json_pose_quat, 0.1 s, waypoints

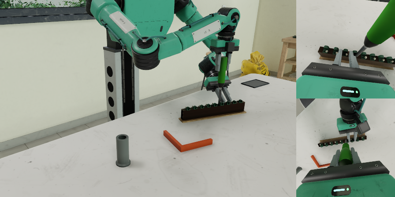R 543 53 216, 0 0 -100, 36 93 0, 34. L 559 86 66, 77 -30 -57, -36 -93 0, 23. Base. Camera 1161 -896 500, -70 61 -36, 65 76 0
{"right": {"position": [0.543, 0.053, 0.216], "rotation": [0.001, -0.184, -0.983, 0.001], "gripper": 0.034}, "left": {"position": [0.559, 0.086, 0.066], "rotation": [0.086, 0.871, -0.163, 0.455], "gripper": 0.023}, "base": [0.000, 0.000, 0.000]}

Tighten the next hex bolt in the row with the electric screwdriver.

{"right": {"position": [0.543, 0.053, 0.212], "rotation": [0.002, -0.181, -0.983, -0.001], "gripper": 0.025}, "left": {"position": [0.560, 0.086, 0.063], "rotation": [0.083, 0.874, -0.166, 0.450]}, "base": [0.000, 0.000, 0.001]}
